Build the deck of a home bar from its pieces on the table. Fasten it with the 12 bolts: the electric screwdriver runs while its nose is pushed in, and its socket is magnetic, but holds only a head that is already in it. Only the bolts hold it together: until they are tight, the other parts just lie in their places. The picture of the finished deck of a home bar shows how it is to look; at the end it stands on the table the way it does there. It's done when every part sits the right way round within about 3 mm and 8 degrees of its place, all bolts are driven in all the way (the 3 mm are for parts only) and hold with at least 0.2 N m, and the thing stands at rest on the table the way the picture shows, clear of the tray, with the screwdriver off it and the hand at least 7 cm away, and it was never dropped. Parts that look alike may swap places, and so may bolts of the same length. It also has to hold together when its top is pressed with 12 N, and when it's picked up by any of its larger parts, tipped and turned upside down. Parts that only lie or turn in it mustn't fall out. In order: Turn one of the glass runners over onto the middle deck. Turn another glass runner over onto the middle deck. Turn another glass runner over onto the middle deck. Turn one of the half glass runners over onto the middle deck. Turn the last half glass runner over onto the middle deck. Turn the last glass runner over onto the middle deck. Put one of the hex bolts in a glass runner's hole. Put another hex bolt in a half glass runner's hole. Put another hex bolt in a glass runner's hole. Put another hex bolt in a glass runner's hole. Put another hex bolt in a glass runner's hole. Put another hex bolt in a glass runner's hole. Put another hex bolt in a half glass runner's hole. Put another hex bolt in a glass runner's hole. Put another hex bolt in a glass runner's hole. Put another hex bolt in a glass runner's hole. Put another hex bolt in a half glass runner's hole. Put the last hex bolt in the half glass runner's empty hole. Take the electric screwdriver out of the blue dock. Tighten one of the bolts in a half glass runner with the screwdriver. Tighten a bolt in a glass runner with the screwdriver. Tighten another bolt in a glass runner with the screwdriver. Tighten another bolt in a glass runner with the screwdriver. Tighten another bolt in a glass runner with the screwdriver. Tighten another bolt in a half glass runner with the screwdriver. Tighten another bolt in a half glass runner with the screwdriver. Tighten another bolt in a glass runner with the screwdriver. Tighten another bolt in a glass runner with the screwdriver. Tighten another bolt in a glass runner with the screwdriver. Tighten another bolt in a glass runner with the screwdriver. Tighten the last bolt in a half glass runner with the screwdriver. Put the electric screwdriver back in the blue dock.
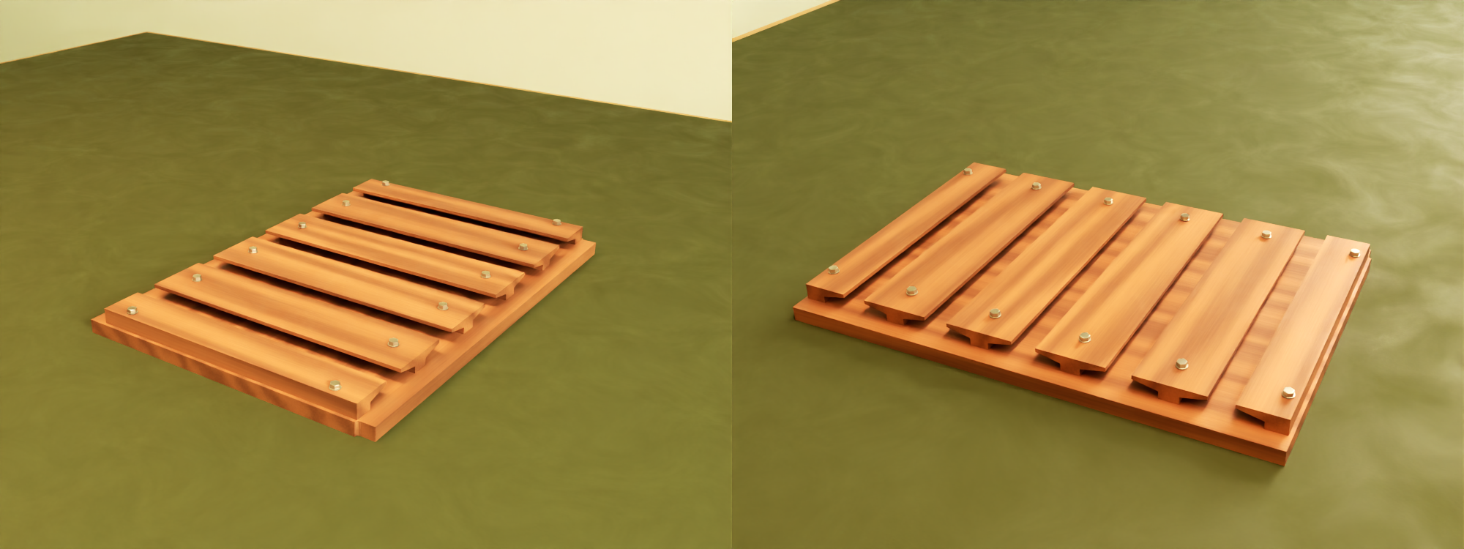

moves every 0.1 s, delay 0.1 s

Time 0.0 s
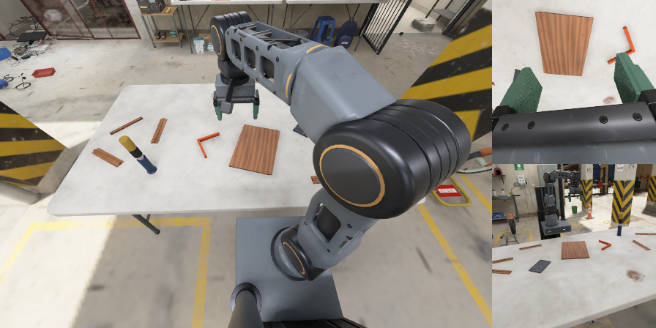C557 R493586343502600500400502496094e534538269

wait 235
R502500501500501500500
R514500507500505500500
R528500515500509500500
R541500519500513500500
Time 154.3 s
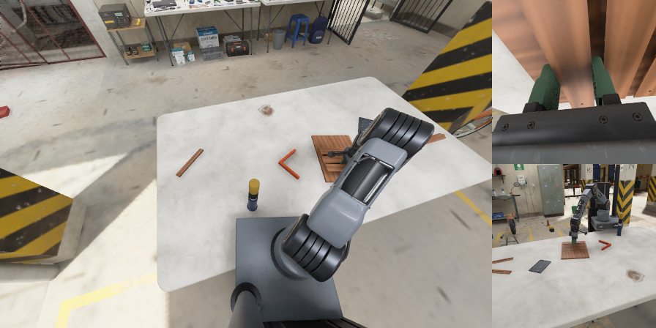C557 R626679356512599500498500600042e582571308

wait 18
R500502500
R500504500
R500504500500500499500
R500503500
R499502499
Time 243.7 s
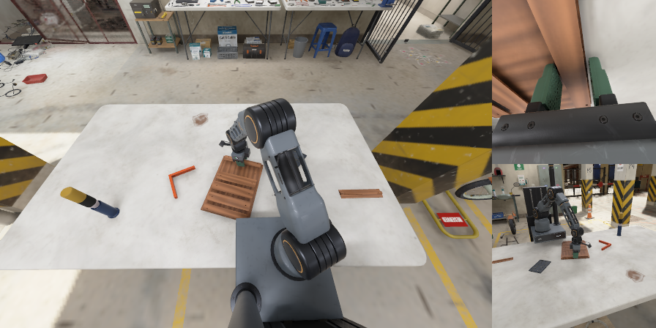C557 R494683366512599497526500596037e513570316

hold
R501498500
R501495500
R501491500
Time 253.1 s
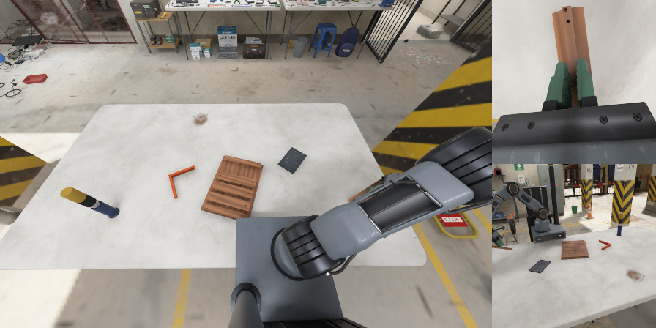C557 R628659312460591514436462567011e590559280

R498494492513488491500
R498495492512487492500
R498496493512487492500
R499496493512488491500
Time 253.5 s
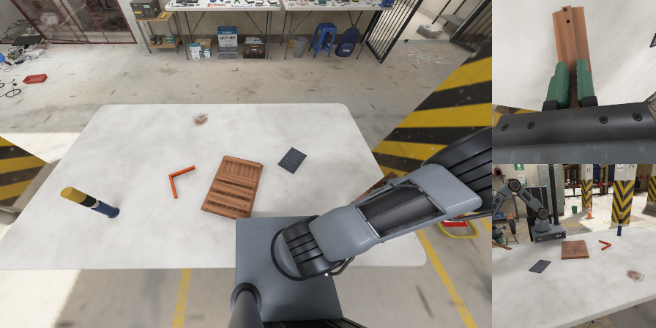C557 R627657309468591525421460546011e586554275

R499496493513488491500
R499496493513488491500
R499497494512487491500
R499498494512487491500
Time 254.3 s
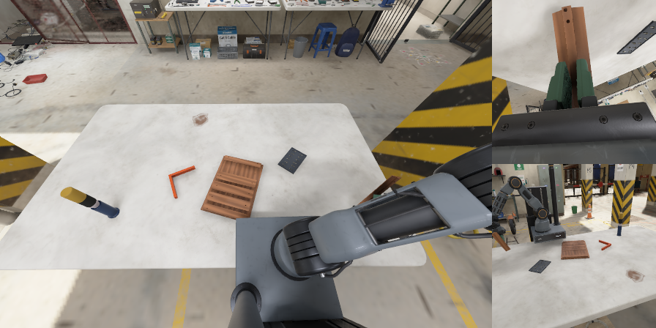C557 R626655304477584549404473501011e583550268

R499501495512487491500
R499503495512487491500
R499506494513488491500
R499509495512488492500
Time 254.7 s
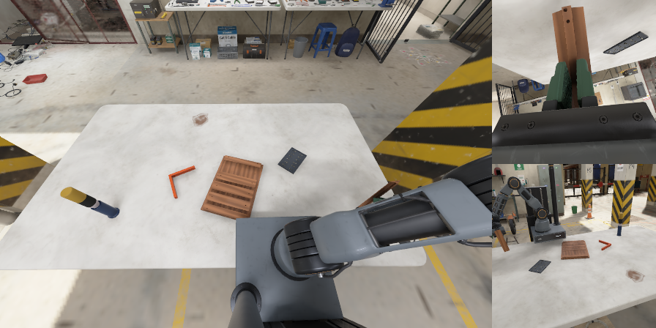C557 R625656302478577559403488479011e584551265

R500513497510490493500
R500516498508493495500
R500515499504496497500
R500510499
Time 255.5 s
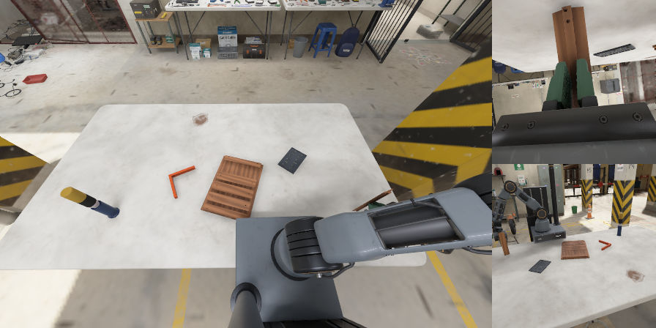C557 R625663300476570567406500466011e593557263

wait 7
R500501500
R500502500
R500503500
R500502500
R500502500
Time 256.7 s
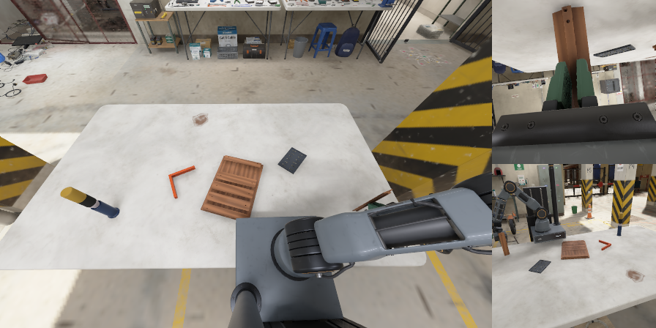C557 R625664300476570567406500466011e593557263

R500502500
R500502500
R500500500
hold
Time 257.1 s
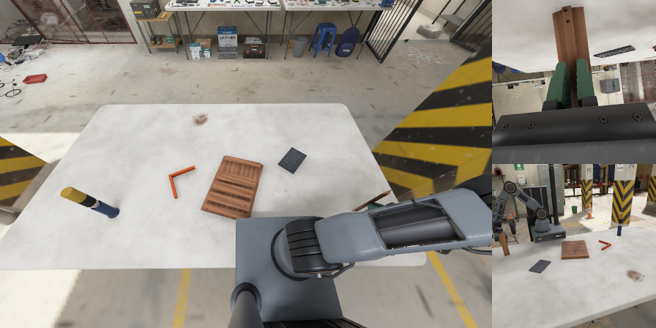C557 R625665300476570567406500466011e594558263

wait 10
R500500500500500500540
R500500500500500500540
R500500500500500500540
R500500500500500500540
R500500500500500500540
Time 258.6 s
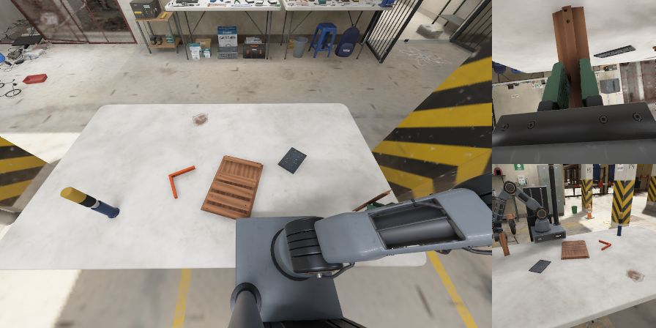C557 R625665300476570567406500466023e594558263

R500500500500500500540
R500500500500500500534
hold
hold
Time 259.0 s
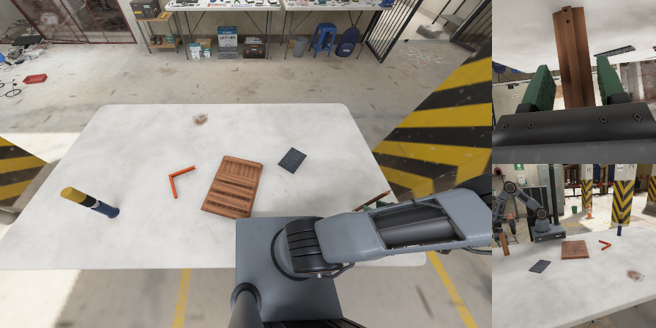C557 R625665300476570567406500466054e594558263

hold
R500499500
R500489499499500499500
R500476497497500499500
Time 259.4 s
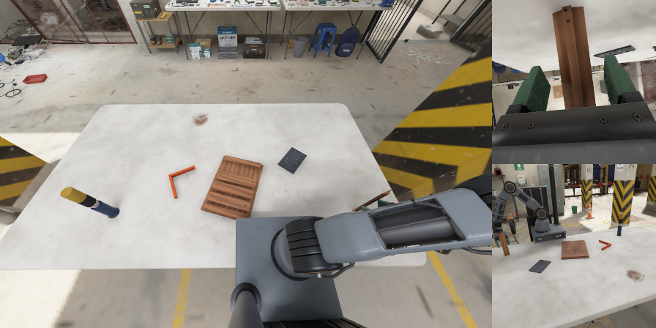C557 R625664300476570567406500466070e593558263

R500469496491500497500
R501471496485500495500
R500476498482500494500
R500479499482500493500
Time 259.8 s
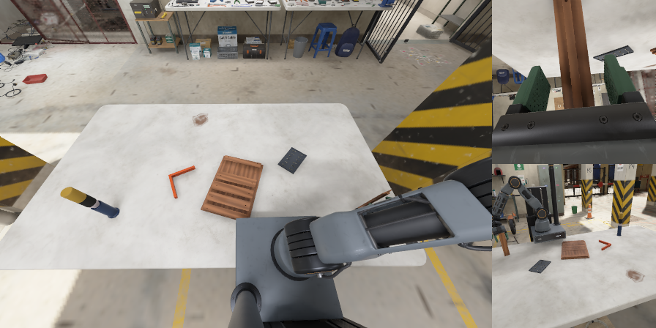C557 R626653299480581555406500466070e583549263

R500482500482500493500
R500485501482500494500
R499489502482500494500
R499491502481500494500
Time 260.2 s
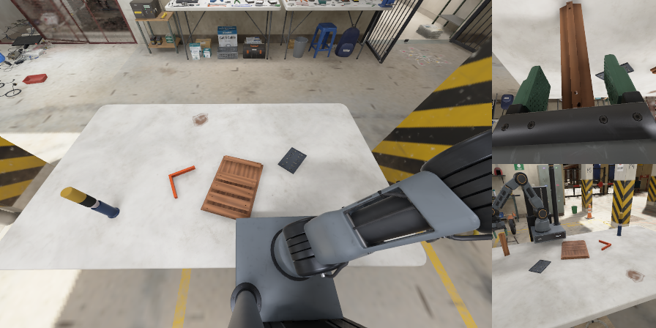C557 R626646298489594532406500466070e571543266

R499494503481500494500
R499496503482500494500
R499498503482500493500
R499499503482500493500
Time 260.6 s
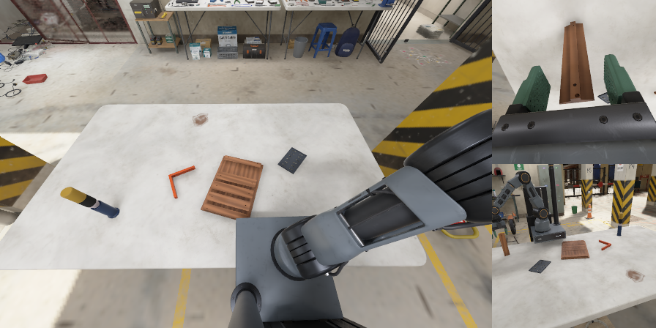C557 R625643299498600506406500466070e566542269

R499501503481500494500
R499502503481500494500
R499503502482500494500
R499504501482500493500
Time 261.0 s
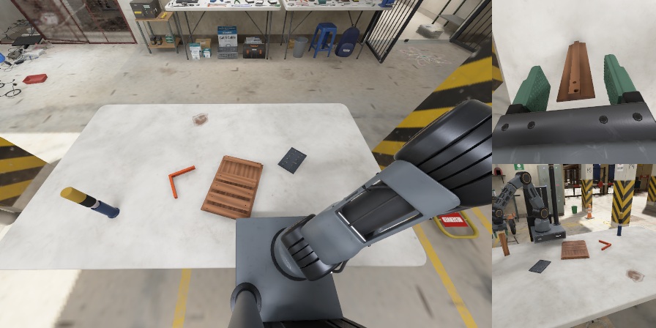C557 R625644301508597478406500465070e565542274

R500506501482500493500
R500507501482500494500
R499508501481500494500
R499508501481500493500
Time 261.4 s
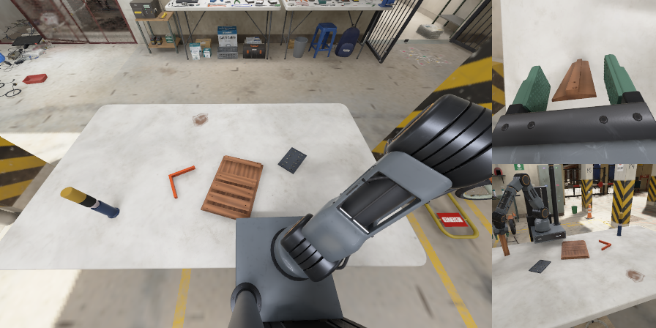C557 R625645301516589457406500465070e568545281

R498509501482500493500
R499510501482500494500
R499511501482500494500
R500511502482500494500
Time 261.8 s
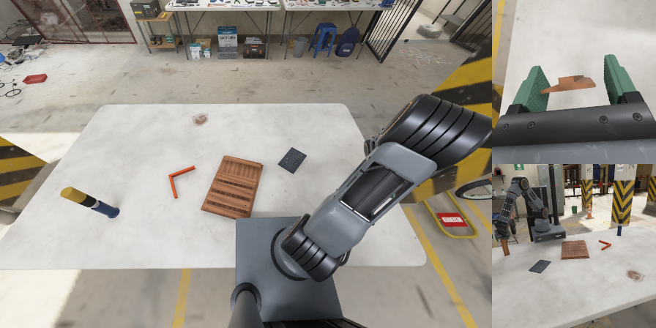C557 R625650302525570433406500465070e572551291

R500511502481500493500
R499512501481500493500
R499514502482500494500
R499514502482500494489
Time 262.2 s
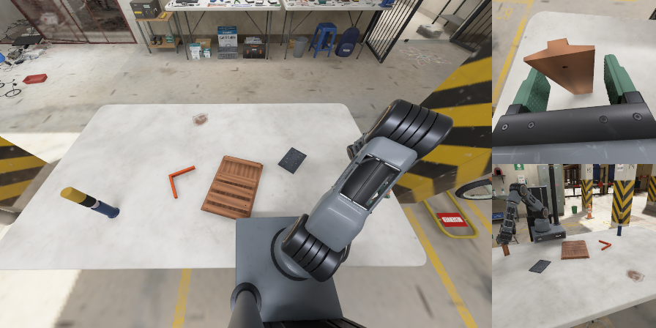C557 R624654302531547417406500465070e577562303

R499513502482500493500
R499513502482500494500
R499511502485500495500
R499509502488500496500
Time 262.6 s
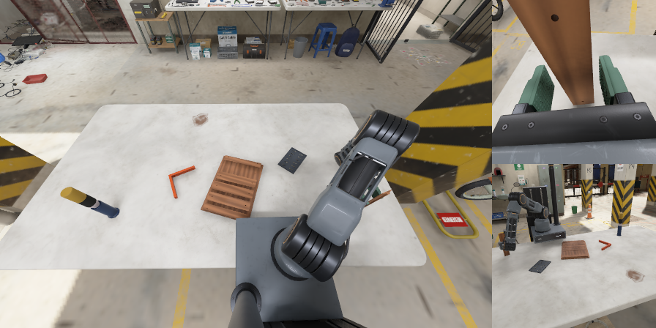C557 R624659303534525409406500465059e581575313

R499505502493500497500
R500502501497500499500
hold
hold
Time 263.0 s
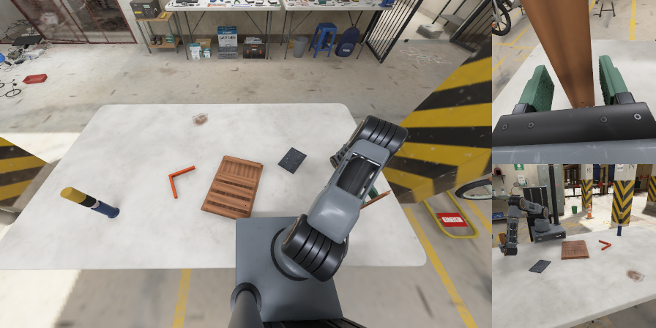C557 R624661304535512407406500465059e582582316

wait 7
R500500500500500500477
hold
hold
hold
hold
hold
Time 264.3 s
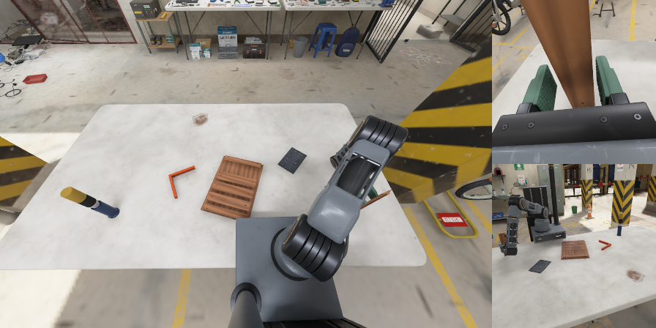C557 R624662304535512407406500465048e582582316

hold
hold
R497495501501499501492
R490484503502498502500
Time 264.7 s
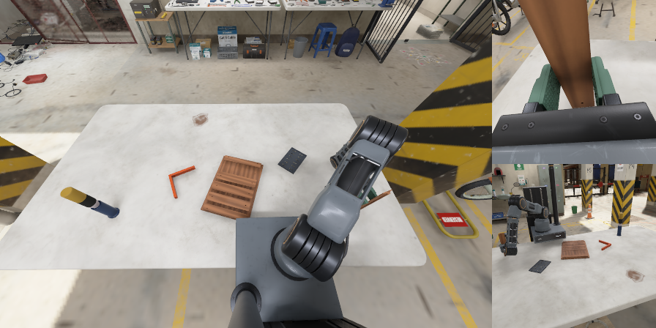C557 R624661304535513407406500465042e582582316

R479478508505497505500
R466480514508495509500
R456485519511493511500
R449490520512493512500
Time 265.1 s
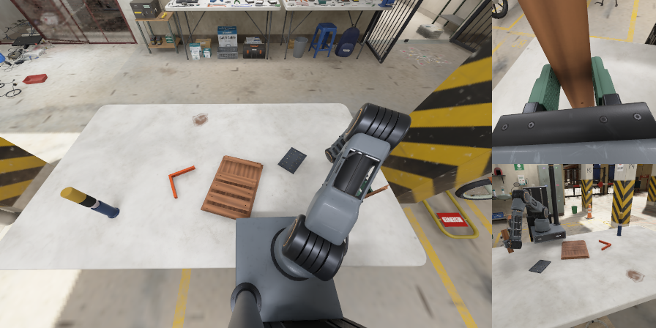C557 R613654308539524411409494459042e574572314

R446494520512492513500
R446498520512492514500
R446500520513492514500
R447501519513493514500
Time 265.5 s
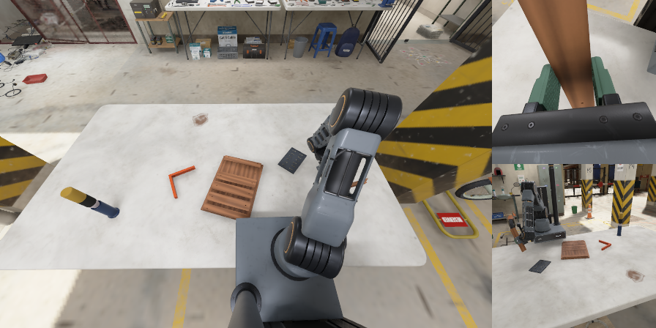C557 R591652316542546422417486446042e558560311

R447502519513492514500
R448503521513492514500
R448503522513492514500
R449504521512492514500
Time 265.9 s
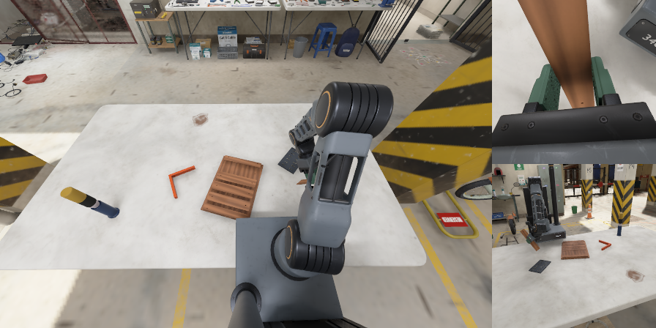C557 R572652323541565435426482435042e546552305

R448506520512492514500
R448507519513492514500
R447507520513492514500
R447507521513492514500
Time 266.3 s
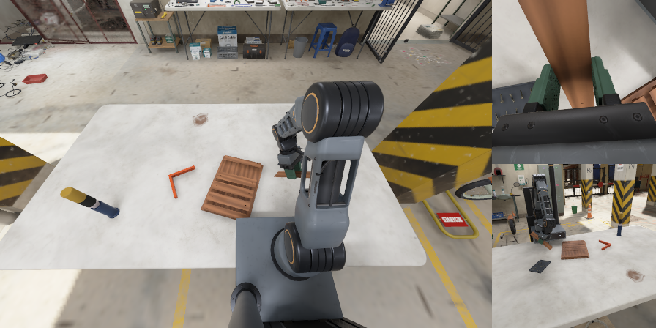C557 R548655332532583455439481423042e538549301

R447508522513492514500
R448509520513492514500
R449511520513492514500
R450512521512492514500
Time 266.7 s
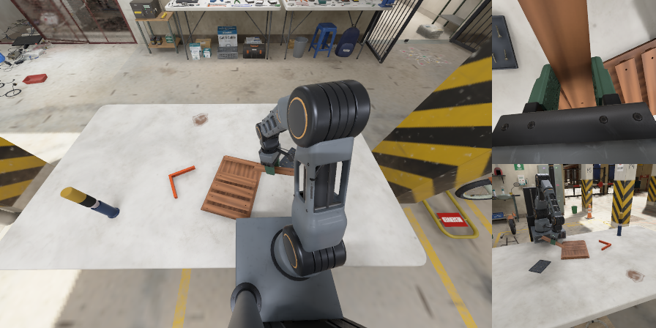C557 R527659340519595474452486413042e531548298

R450514522512492514500
R451516522512492514500
R452519521512492513500
R453523520512493513500
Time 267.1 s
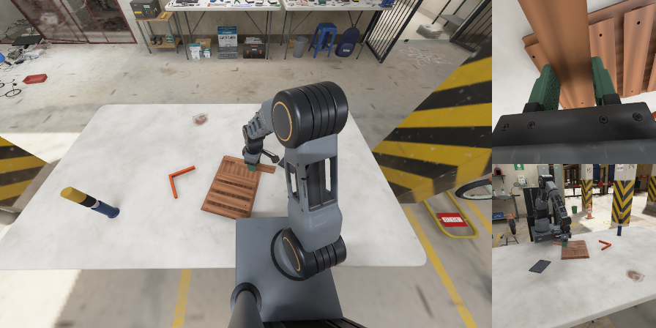C557 R506665349502600491465492407042e525550300

R459525517510494511500
R473525511507496507500
R485522506504497504500
R495518502502499502500
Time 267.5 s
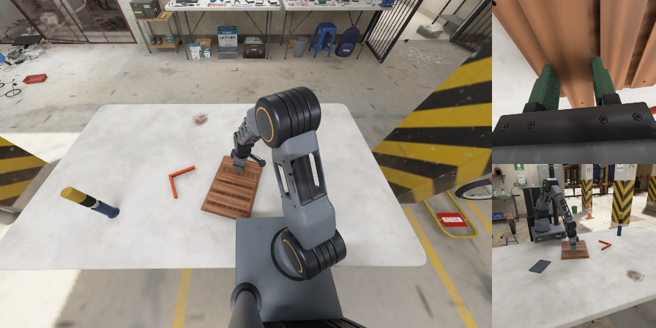C557 R491675354490599503473500404042e519556306

R499512500
R500506500
hold
hold
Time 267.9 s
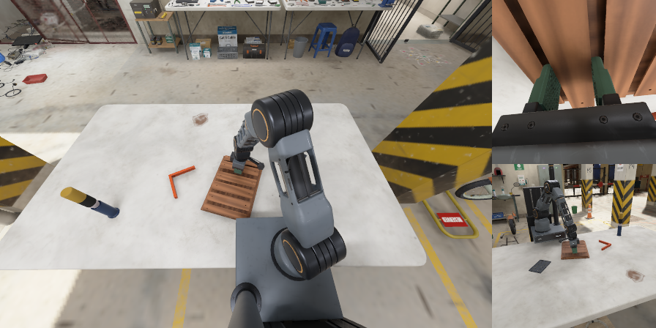C557 R491679354488599504474500404042e517560309

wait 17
R500502500500500501500
R500505499
R501505499
R500503499
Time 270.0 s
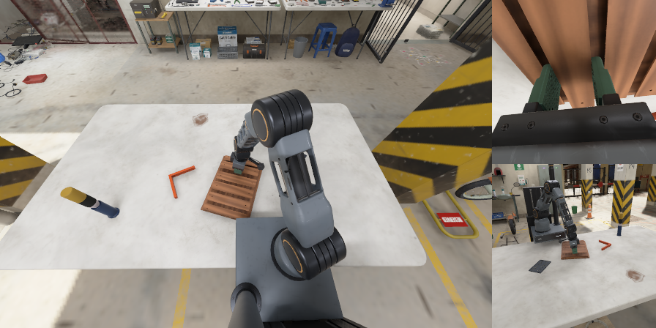C557 R491680354488599504474500404042e517560309

R500502500
R500502500
hold
R501501500
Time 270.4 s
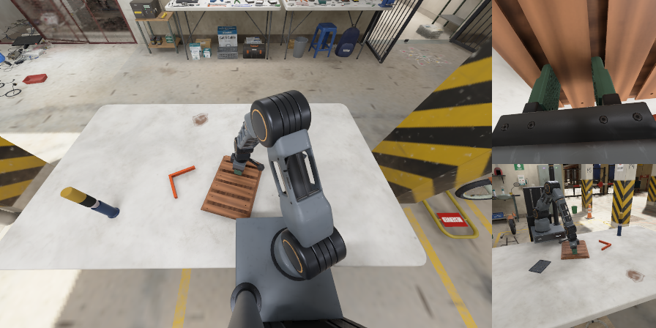C557 R491681354488599504474500404042e517561310

hold
R500502500
R500502500
R500502500
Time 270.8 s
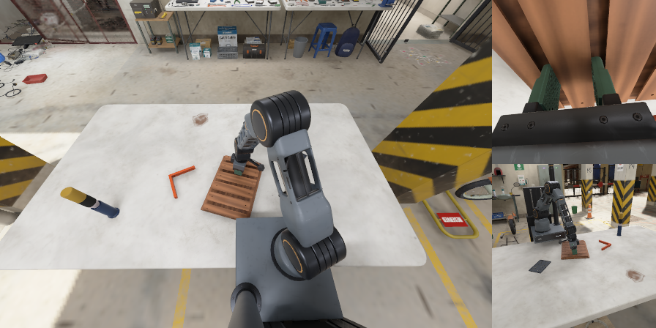C557 R491681354488599504474500404042e517561310

hold
hold
hold
hold
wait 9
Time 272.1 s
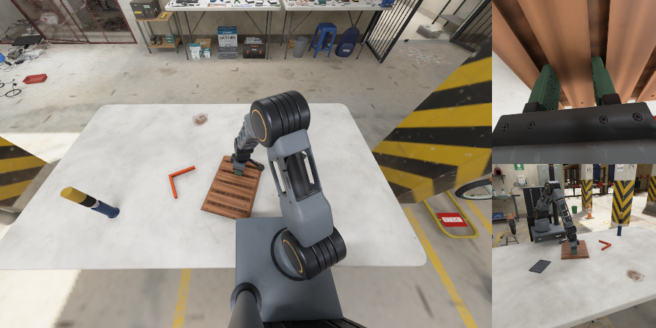C557 R491682354488599504474500404042e516561310

hold
hold
hold
hold
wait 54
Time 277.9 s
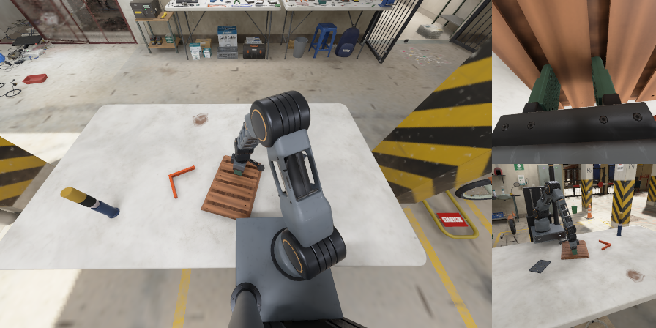C557 R491682354487599504474500404042e516561310

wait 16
R500501500499500500514
R500501500499500500506
hold
hold
hold
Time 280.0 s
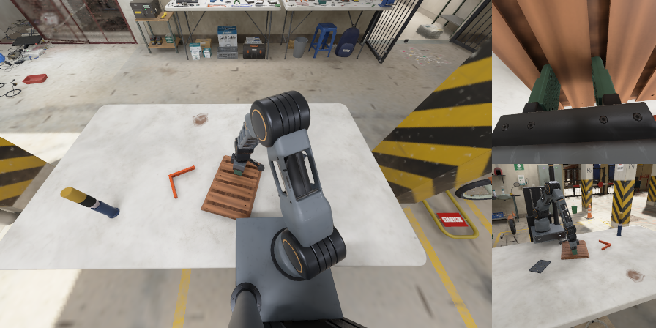C557 R491682354487599503474499404045e517561311

hold
R500498500
R500496500
R500492500
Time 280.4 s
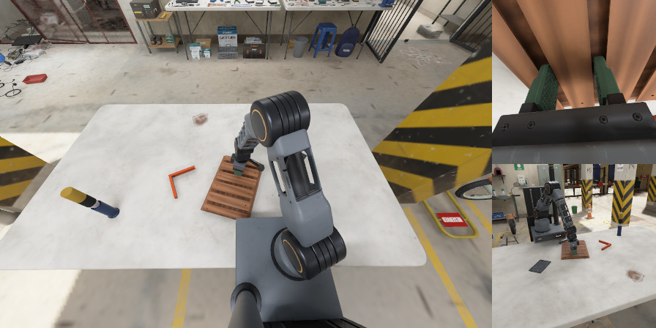C557 R491682354487599503474499404048e517561311

R500489500
R504485501500500498500
R511481504499501496500
R521479507496502492500
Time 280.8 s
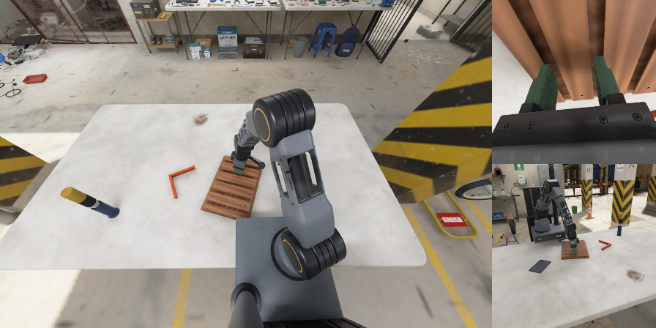C557 R492677354489599503474500404048e518559308

R534482511494503487500
R542487513493504484465
R546492514492505482500
R546496514492505481500
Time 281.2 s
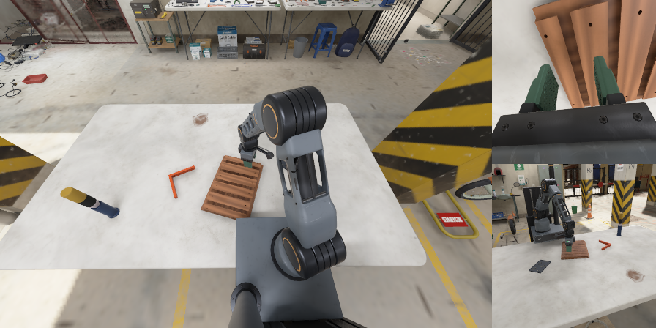C557 R504670358504600496470498405048e522557308

R546497514492505481500
R546498514492504482500
R546499515492504482500
R544501517492504482500
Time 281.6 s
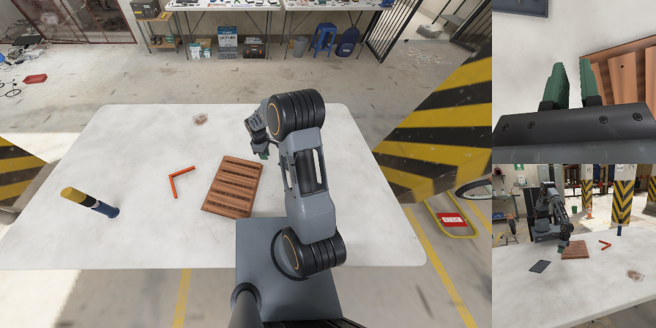C557 R525668365532593483462496408013e525562314

R544503518492505481500
R542505518492505482500
R542507518492504482500
R542508517492504482500
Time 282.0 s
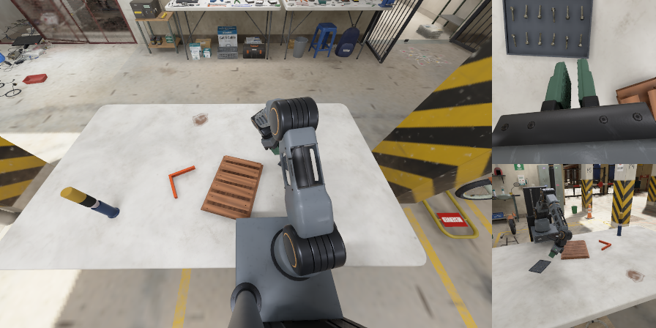C557 R543669373552580470454497411013e528572323

R543509516492504481500
R539511514492504483500
R532514511494503487500
R523516508496502491500
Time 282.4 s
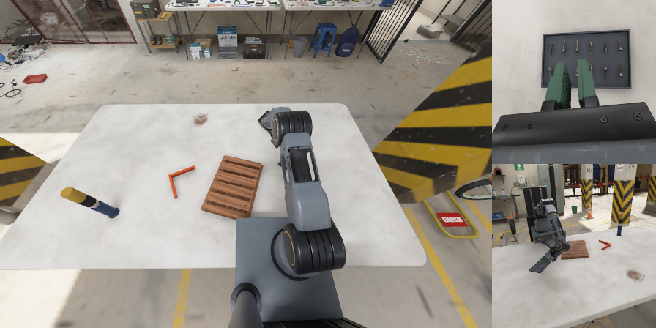C557 R559673379568561458448499415013e532589332

R512515504498501494500
R505512501499500497500
R501506500
R500502500
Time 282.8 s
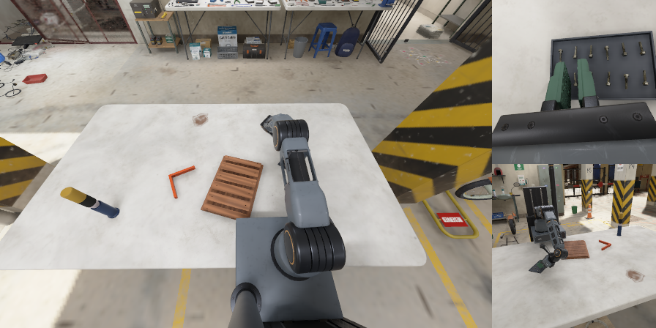C557 R564678381571555456447500415013e534600335

hold
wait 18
R500501500
R501504501500501500500
R501506501
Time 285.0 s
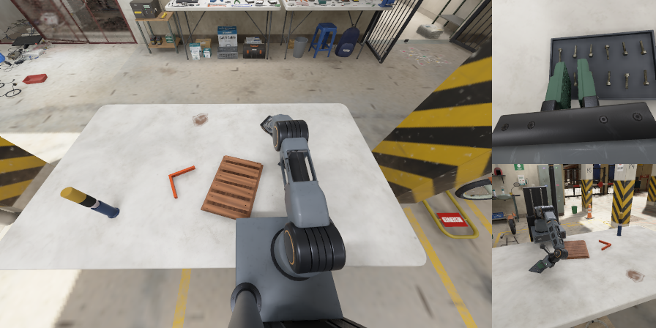C557 R564678381571555456447500415013e534600335

R501506501
R501504500
R501503501
hold
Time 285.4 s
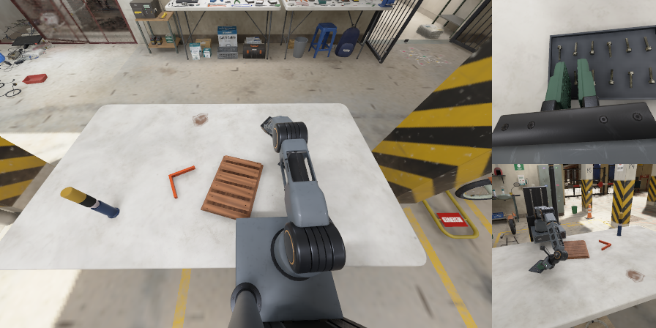C557 R564680381571555455446500416013e535602336

R500502500
hold
hold
hold
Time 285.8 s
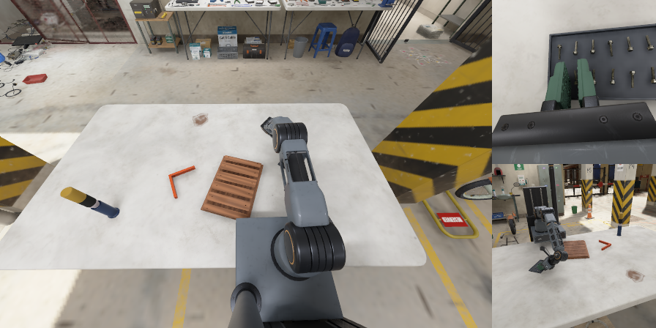C557 R564681381571555455446500416013e535603336

hold
hold
R500500500500500500487
hold
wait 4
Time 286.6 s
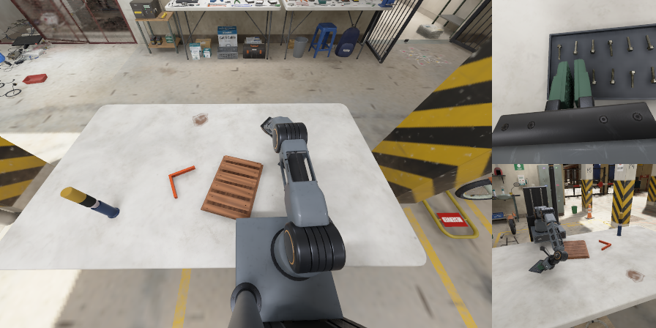C557 R564681381571555455446500416006e535603336

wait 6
R500497500
R500492500
R497485496499498502500
R492479491499495505500
R486479484498492509500
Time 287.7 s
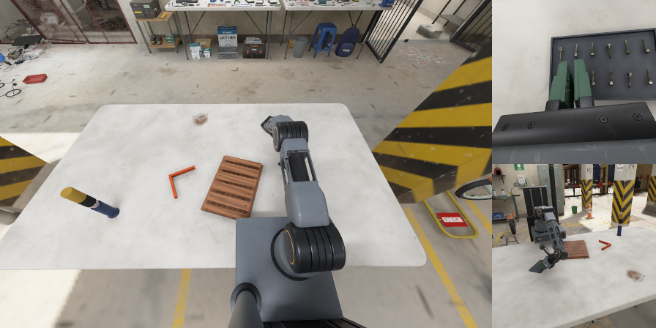C557 R564678381571555456447499415006e534600335

R482483479497489512500
R480489477497487514500
R480492477497487514500
R479494477496487514500
